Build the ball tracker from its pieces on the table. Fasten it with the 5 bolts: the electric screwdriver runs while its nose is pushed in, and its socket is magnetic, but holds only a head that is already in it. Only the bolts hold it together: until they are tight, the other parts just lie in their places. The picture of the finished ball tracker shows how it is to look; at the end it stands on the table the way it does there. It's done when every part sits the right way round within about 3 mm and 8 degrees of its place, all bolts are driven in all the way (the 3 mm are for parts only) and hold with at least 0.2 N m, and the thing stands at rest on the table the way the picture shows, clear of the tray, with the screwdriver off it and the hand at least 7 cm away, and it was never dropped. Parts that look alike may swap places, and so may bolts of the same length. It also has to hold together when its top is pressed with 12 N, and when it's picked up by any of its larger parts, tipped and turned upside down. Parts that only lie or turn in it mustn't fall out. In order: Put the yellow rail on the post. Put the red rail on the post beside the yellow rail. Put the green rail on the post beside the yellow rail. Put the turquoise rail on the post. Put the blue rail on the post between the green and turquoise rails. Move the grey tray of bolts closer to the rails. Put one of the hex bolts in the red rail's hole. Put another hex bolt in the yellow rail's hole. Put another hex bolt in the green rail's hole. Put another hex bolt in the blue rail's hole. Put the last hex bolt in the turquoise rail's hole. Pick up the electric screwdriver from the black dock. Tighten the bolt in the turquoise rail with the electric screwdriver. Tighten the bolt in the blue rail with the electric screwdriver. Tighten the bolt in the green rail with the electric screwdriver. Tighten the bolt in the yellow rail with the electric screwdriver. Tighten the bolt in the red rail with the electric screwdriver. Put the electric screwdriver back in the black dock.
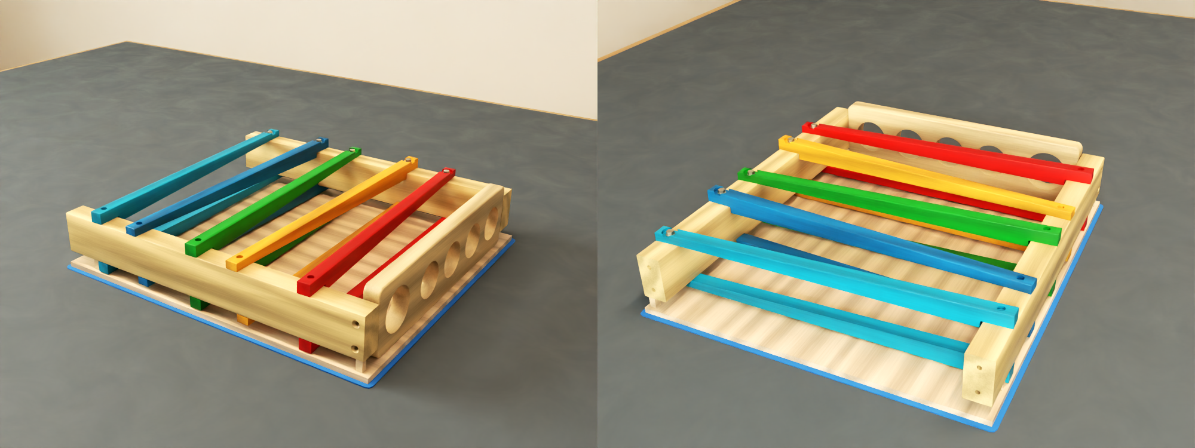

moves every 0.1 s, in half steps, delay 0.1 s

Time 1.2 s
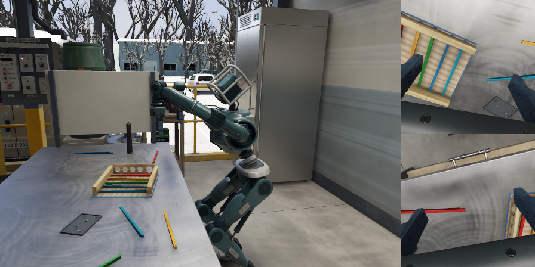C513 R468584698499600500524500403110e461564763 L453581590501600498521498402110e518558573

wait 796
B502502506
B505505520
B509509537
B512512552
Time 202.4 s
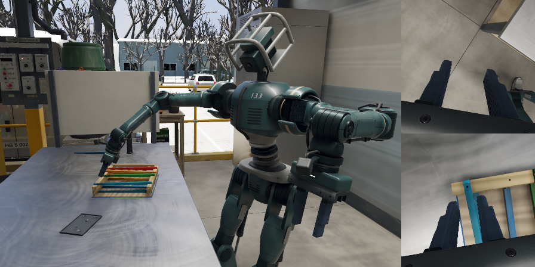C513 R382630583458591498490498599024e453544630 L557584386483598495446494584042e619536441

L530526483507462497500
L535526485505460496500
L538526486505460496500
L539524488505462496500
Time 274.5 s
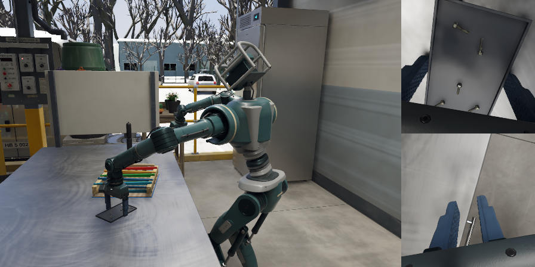C513 R459620730477593529575498566024e544549718 L411658541497600500416497554096e469566505

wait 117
L500500500500500500514
hold
hold
hold
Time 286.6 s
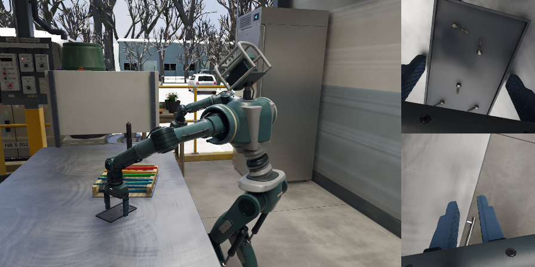C513 R459620730477593529575498566024e544549718 L410658541497600500416497554107e469566506

L500498500
L500494500
L500484500
L500472500
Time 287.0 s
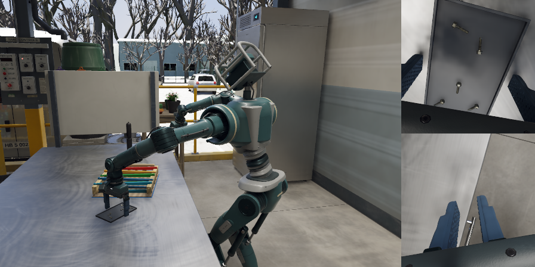C513 R459620730477593529575498566024e544549718 L410657541497600500416497554110e469566506

L495460503496500502460
L486452507493498503460
L473450517487498506460
L457450530481498511460
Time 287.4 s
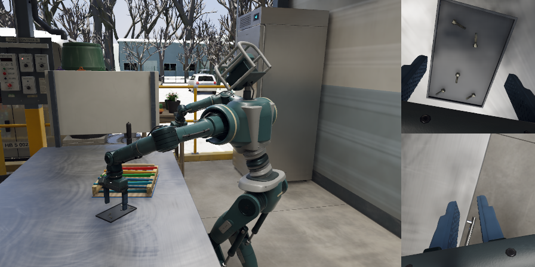C513 R459620730477593529575498566024e544549718 L409650541496600498416498554095e470565505

L448458534474496515460
L447466532468494517460
L456476524467494518460
L469484515468496517465
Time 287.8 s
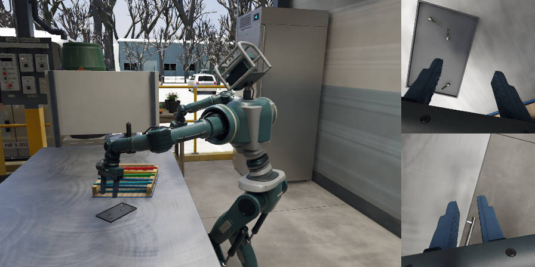C513 R459620730477593529575498566024e544549718 L399641547487597480414499552059e463568511

L485492505468496517500
L496496497468496517500
L507500488468494517500
L518506478467494518500
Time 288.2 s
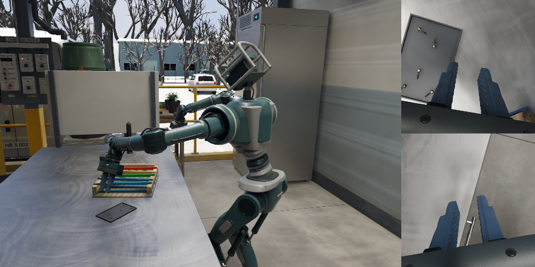C513 R459620730477593529575498566024e544549718 L395638548476588458413500549023e458571517

L530512470467496518500
L538518464468496517500
L539526461474496515500
L533536462480496510500
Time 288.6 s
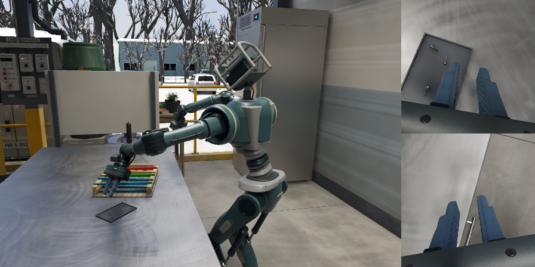C513 R459620730477593529575498566024e544549718 L400640542467572438411499546024e458573518

L520540468487498506500
L507540477
L499532485498500501500
L498524492
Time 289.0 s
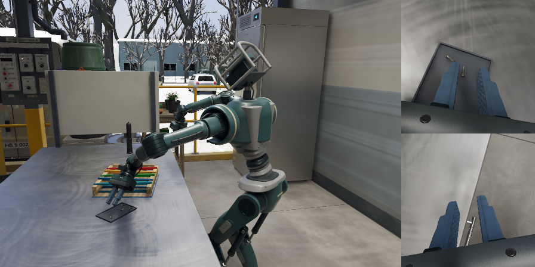C513 R459620730477593529575498566024e544549718 L405648536465563431411499545024e458575518

L498514496
hold
hold
hold
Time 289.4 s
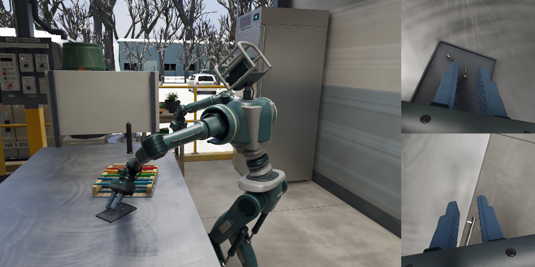C513 R459620730477593529575498566024e544549718 L405651534465563431411499545024e458576518

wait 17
L500500500500500500493
L499502498
L501502497500498500500
L500506496500498500495e495496504
L500510496500496500500
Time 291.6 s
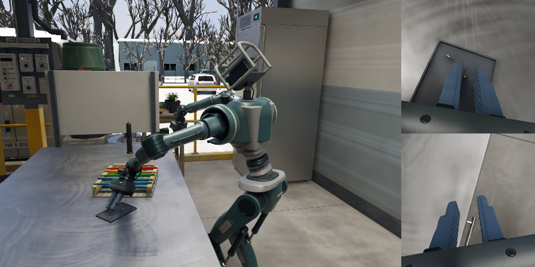C513 R459620730477593529575498566024e544549718 L405651534465563431410499544017e458576518

L497510495500496500500
L499512494
L500510496500498500500
L499510498
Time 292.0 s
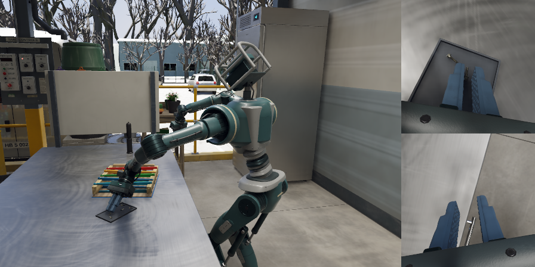C513 R459620730477593529575498566024e544549718 L404653533467563430409499542012e457576519

L500508500
L500506500
hold
hold
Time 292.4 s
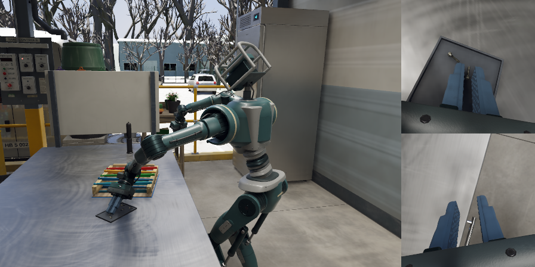C513 R459620730477593529575498566024e544549718 L404655533467563430409499542012e457577520

L500500500500500500496
hold
L500500500500500500497
hold
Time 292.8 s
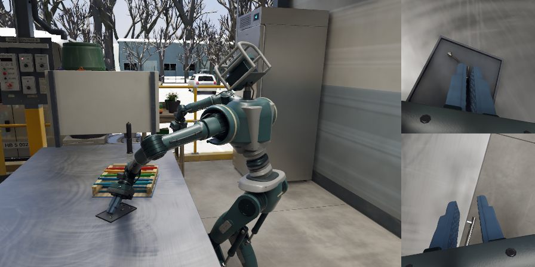C513 R459620730477593529575498566024e544549718 L404655533467563430409499542006e457577520

L500500500500500500497
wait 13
L500498500
L500494500
L500482500
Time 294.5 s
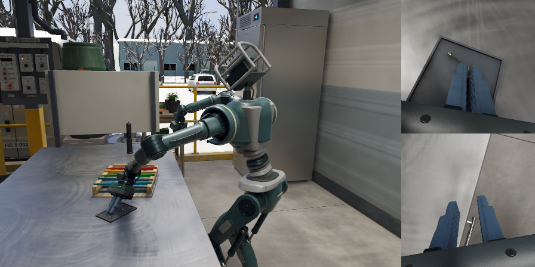C513 R459620730477593529575498566024e544549718 L404655533467563430409499542006e457577520

L499472503
L497460508504498498500
L495452518508498498500
L491448536515494499500
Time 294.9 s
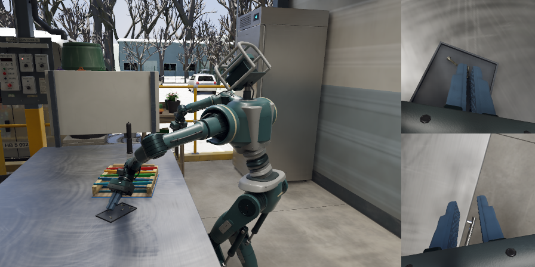C513 R459620730477593529575498566024e544549718 L404650533468564430409499541006e458575518

L484450554521492499500
L477456576530488497500
L474460588533486495500
L472466594538486495500
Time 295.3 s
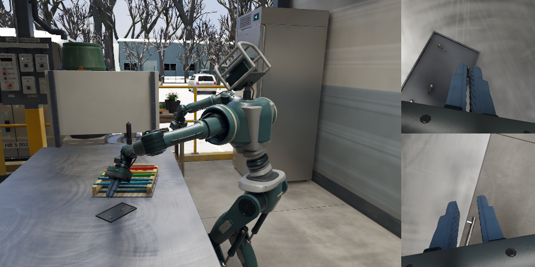C513 R459620730477593529575498566024e544549718 L401639544472574439407494536006e457573519

L473470591538488495500
L473476586536488496500
L474480584534488497500
L473482586534488497500
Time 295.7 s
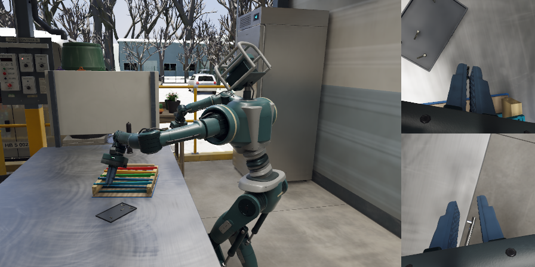C513 R459620730477593529575498566024e544549718 L395633563480589458404489524006e452573527

L472482589536486496500e479496544
L471484592536486496500
L470486590537488498500
L473492591539488497500
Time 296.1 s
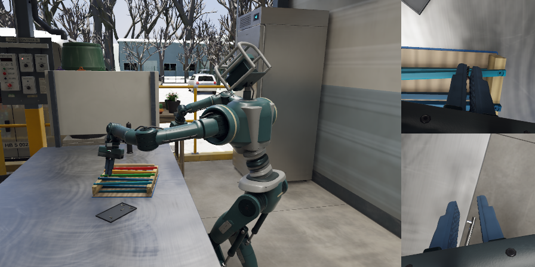C513 R459620730477593529575498566024e544549718 L389629582485597480401487512006e448573536

L474492593538486495500
L474492593536486496500
L475492590534488497500
L473498586534488497500
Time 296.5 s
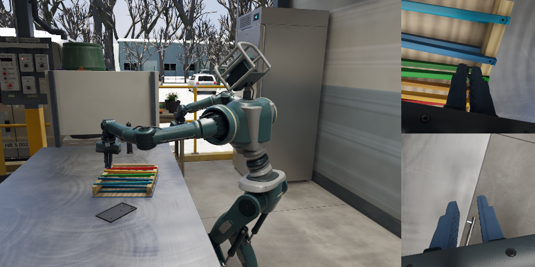C513 R459620730477593529575498566024e544549718 L383628601489599506401489499006e445575546

L470500590536488496500
L469504593537486498500
L471508592537486498500
L473514582534488497500
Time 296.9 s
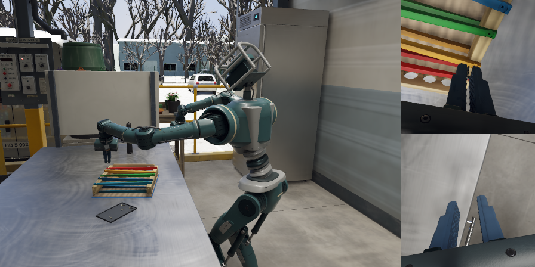C513 R459620730477593529575498566024e544549718 L377628620490595530401493487006e443577557

L477520571530490497500
L483528553521492499500
L490534534513494500500
L493536517
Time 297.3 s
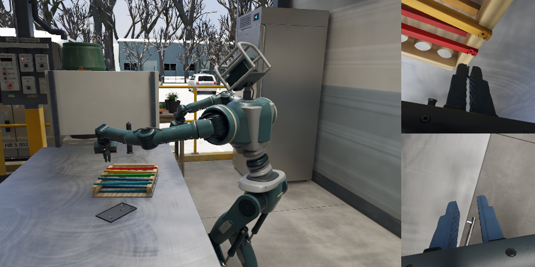C513 R459620730477593529575498566024e544549718 L372632635489587548402499479006e443581569

L497534508
L499524503
L500514500
L500506500501500502500
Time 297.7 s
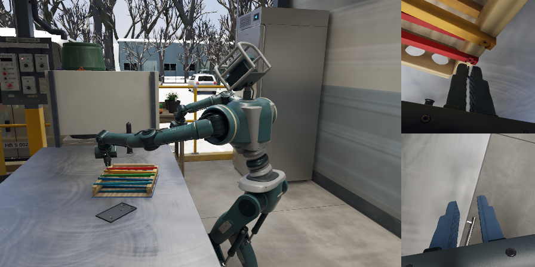C513 R459620730477593529575498566024e544549718 L372638638488586550402500478006e444583573

hold
hold
hold
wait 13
L502502499
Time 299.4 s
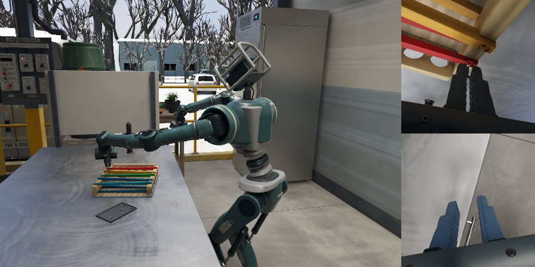C513 R459620730477593529575498566024e544549718 L372639638488586550402499478006e444584573

hold
L499504498
hold
L500502500
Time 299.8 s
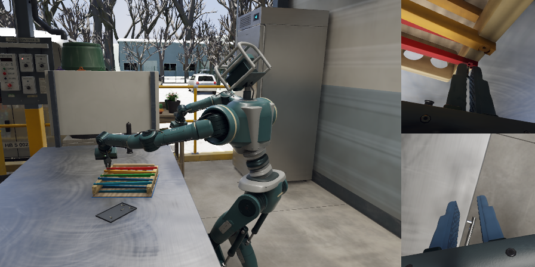C513 R459620730477593529575498566024e544549718 L372640637488586550403499478006e445584573

L500502500
L500504500
L500504500
L500504500
